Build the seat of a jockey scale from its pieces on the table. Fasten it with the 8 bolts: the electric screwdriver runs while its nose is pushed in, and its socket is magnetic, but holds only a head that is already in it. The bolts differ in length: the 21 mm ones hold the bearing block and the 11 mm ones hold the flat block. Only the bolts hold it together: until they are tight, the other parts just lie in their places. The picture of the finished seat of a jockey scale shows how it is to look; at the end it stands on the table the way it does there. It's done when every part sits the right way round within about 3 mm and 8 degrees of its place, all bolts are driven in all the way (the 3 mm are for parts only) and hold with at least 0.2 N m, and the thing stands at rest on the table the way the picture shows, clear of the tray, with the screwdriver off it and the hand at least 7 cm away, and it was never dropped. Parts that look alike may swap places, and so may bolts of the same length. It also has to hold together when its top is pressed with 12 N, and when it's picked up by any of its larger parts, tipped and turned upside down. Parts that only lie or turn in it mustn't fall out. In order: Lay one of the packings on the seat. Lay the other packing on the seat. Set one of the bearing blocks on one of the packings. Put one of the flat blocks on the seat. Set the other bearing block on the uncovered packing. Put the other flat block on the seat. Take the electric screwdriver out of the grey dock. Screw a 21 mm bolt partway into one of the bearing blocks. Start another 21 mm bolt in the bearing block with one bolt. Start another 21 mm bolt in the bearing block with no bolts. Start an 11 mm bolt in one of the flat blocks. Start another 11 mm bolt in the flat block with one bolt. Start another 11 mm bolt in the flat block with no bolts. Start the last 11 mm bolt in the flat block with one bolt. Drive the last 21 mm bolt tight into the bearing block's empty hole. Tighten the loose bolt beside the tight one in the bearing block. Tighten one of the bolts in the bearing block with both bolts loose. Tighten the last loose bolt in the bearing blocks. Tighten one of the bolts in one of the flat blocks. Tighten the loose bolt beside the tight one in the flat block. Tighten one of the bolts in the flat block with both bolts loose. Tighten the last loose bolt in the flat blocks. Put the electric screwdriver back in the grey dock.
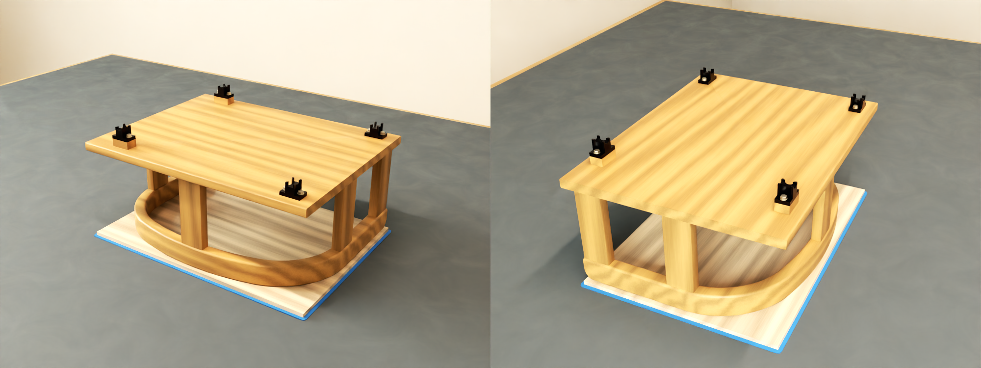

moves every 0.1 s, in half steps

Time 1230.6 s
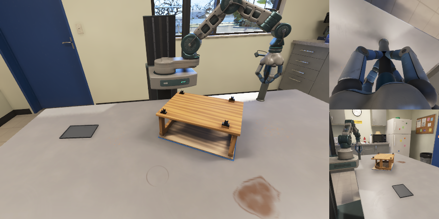C530 R645576461503600499596497471017t500482655i518500655m500518655r483500655e581479481

Rt501520488i469495478m503469477r530495479
Rt501520488i469495478m503469477r530495479
Rt501521487i469495478m503469477r530495478
Rt501521487i469495478m503469477r530495478
Rt501520487i469495478m503469477r530495478
Rt501520488i469495478m503469477r530495479
Rt501521487i469495478m503469477r530495479
Rt501521487i469495478m503469477r530495479
R502500499t501521487i469495478m503469477r530495479
Rt501521487i469495478m503469477r530495479
Rt501521487i469495478m503469477r530495479
Rt501521487i469495478m503469477r530495479
R502502499t501521487i469495478m503469477r530495479
Rt501521487i469495478m503469477r530495479
Rt501520488i469495478m503469477r530495479
Rt501520488i469495478m503469477r530495479
Rt501520488i469495478m503469477r530495479
Rt501521487i469495478m503469477r530495478
Rt501521487i469495478m503469477r530495478
Rt501520488i469495478m503469477r530495479
Rt501520488i469495478m503469477r530495479
R502500499t501520488i469495478m503469477r530495479
Rt501521487i469495478m503469477r530495478
Rt501521487i469495478m503469477r530495479
Rt501521487i469495478m503469477r530495479
R502502499t501521487i469495478m503469477r530495479
Rt501521487i469495478m503469477r530495479
Rt501520488i469495478m503469477r530495479
Rt501520488i469495478m503469477r530495479
Rt501520488i469495478m503469477r530495479
Rt501521488i469495478m503469478r530495479
Rt501521488i469495478m503469478r530495479
Rt501520488i469495478m503469477r530495479e499494482
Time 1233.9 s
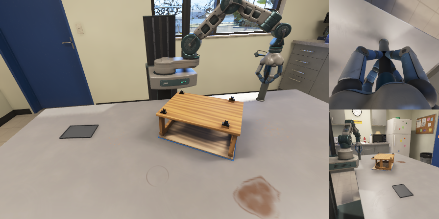C530 R645576461503600499596497471017t500482655i518500655m500518655r483500655e581479481

Rt501515492i476497485m503476484r524497485
Rt500505498i491499496m501491496r508499496
Rt500499500i501500500m500501500r499500500
Rt500497500i503500500m500503500r497500500
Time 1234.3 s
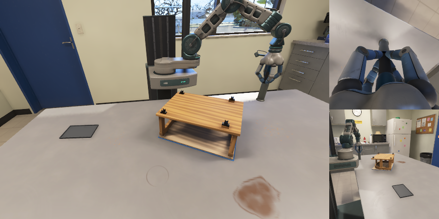C530 R645576461503600499596497471019t500481655i518500655m500519656r481500655e581478479

Rt500495500i505500500m500505500r496500500
Rt500480501i520500501m500519501r480500501
Rt500472501i529500501m500525501r472500501
Rt500478501i524500501m500520501
